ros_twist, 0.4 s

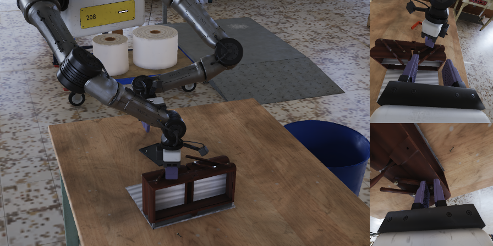R 508 -22 183, 0 0 -100, 83 -56 0, 14. L 351 25 274, 90 -26 -36, -27 -96 0, 54. Base. Camera 1778 -906 1174, -71 52 -46, 58 81 2

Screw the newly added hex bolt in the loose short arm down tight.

right_twist: {linear: {x: 0.000, y: -0.001, z: 0.000}, angular: {x: 0.00, y: 0.00, z: 0.00}}
right_gripper: {position: 0.000}
left_twist: {linear: {x: 0.000, y: 0.000, z: 0.000}, angular: {x: 0.00, y: 0.00, z: 0.00}}
left_gripper: {position: 0.054}
cmd_vel: {linear: {x: 0.000, y: 0.000}, angular: {z: 0.000}}
